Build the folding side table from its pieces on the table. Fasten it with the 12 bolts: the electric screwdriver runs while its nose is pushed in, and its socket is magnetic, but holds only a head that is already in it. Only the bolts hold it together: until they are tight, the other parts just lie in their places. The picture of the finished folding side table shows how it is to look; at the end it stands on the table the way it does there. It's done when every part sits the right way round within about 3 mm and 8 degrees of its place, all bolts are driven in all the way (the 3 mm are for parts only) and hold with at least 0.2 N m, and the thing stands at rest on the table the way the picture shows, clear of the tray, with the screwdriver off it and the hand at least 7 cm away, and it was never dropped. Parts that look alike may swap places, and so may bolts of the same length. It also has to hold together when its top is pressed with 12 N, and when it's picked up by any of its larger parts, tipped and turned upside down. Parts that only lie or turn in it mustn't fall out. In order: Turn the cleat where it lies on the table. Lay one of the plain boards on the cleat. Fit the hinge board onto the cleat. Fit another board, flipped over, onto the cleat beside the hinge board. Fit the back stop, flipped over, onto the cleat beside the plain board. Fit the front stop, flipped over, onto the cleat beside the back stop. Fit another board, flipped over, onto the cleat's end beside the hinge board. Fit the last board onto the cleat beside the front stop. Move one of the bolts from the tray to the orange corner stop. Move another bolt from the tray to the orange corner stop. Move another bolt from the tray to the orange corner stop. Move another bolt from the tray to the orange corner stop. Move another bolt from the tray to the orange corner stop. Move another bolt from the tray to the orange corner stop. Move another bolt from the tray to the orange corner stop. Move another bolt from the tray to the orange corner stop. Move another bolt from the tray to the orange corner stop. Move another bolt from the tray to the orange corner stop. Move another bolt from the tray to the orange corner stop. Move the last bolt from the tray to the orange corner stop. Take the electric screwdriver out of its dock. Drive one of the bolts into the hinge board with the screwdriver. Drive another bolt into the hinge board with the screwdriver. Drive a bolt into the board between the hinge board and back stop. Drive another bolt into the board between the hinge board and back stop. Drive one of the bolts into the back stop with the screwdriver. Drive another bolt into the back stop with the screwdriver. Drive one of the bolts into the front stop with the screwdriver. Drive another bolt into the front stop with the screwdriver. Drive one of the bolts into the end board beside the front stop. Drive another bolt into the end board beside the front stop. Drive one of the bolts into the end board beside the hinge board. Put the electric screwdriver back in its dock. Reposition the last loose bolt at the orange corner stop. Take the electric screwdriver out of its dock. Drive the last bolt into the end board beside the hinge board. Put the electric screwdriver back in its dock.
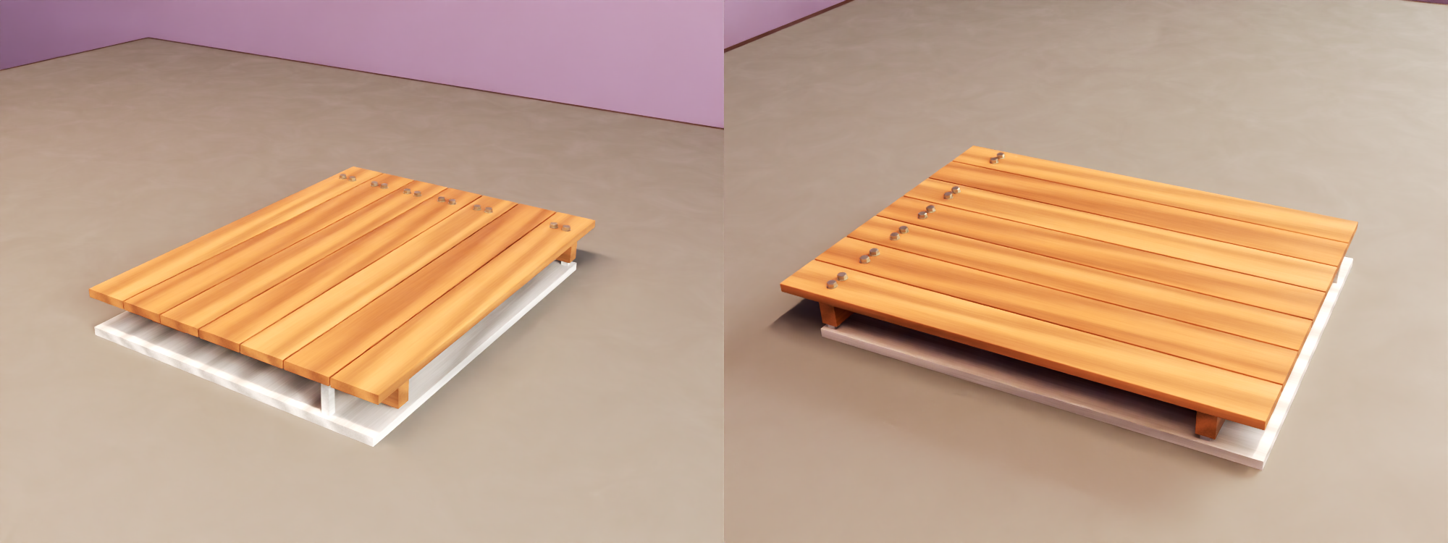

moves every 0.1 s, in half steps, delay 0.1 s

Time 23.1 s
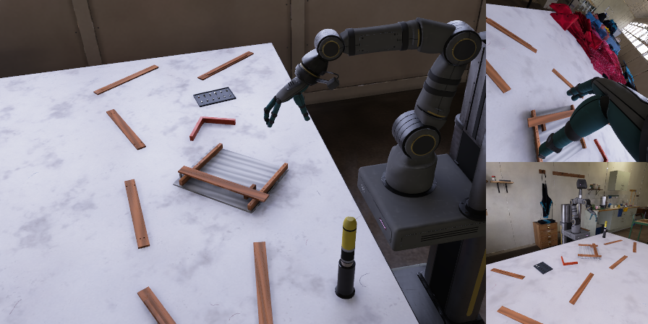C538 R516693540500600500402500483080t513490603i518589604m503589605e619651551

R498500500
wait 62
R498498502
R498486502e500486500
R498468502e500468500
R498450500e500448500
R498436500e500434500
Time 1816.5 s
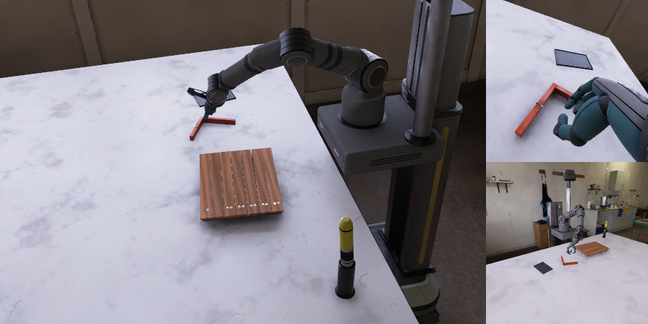C538 R453750639460592500524511597004t515527590i515552592m506536562e525663583

B457547500
B453550500
B451553500
B450555500
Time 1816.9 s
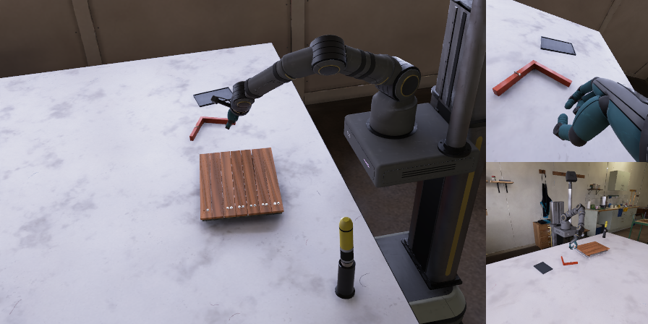C538 R474750623460592500524511597004t515527590i515552592m506536562e544663568

B449556499
B449555499
B450554500
B452552500
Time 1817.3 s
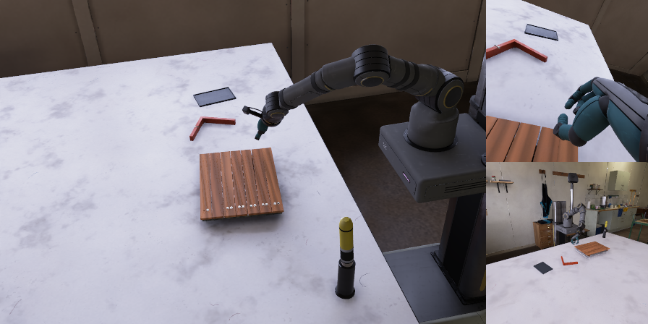C538 R501750603460592500524511597004t515527590i515552592m506536562e574663546

B455549500
B459544500
B464539500
B469533500
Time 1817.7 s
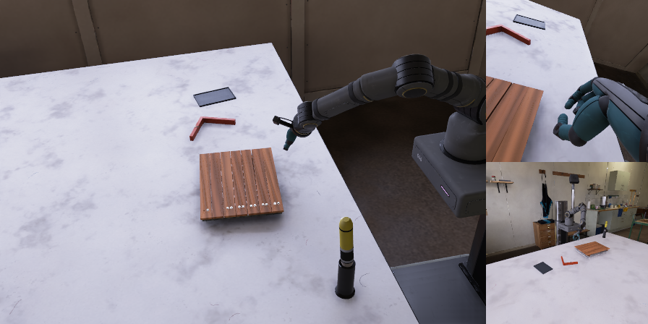C538 R521750588460592500524511597004t515527590i515552592m506536562e594663531

B475527500
B481520500
B488513500
hold
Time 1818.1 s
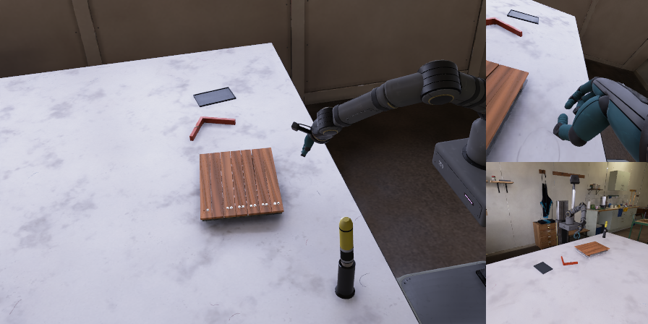C538 R530750581460592500524511597004t515527590i515552592m506536562e602663525

hold
hold
hold
hold
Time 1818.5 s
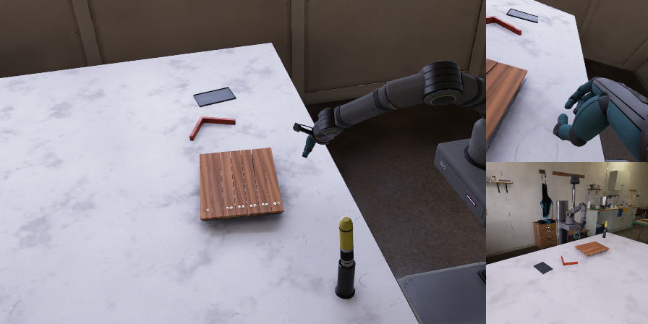C538 R530750581460592500524511597004t515527590i515552592m506536562e604663524

hold
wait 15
Re499490514
Re500480530
Re501474544
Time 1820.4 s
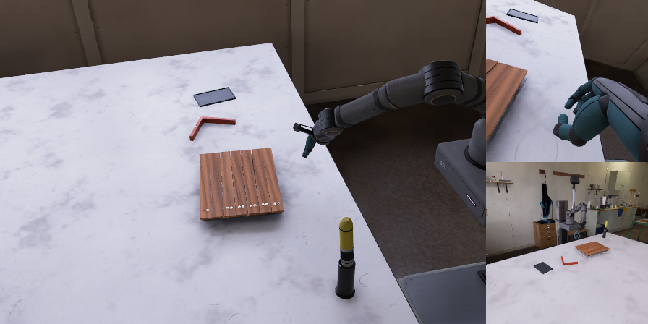C538 R530750581460592500524511597004t515527590i515552592m506536562e604662525

Re502472552
Re502474554
Re502476554
hold
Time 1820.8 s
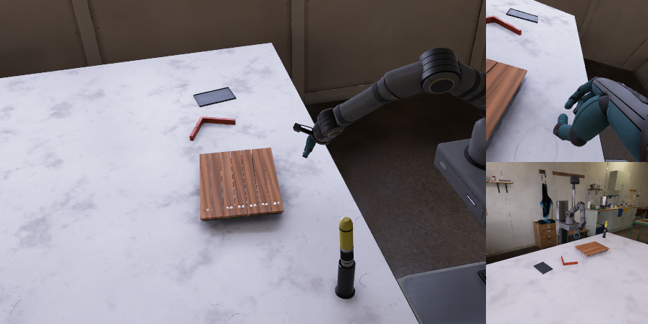C538 R530750581460592500524511597004t515527590i515552592m506536562e604659531

hold
hold
hold
hold
hold
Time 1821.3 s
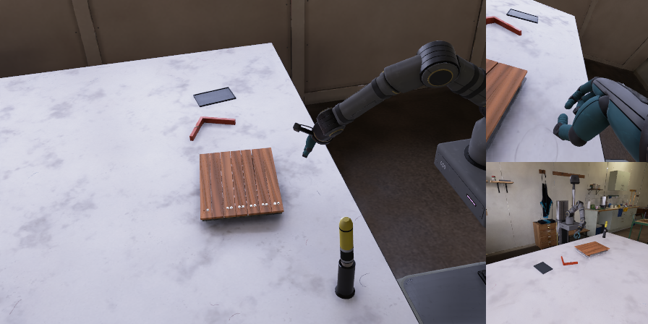C538 R530750581460592500524511597004t515527590i515552592m506536562e604657536

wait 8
R502494496500498500500
R505484490498492498500
R510468475496484496500
R515448461493474492500
R521436448493466490500
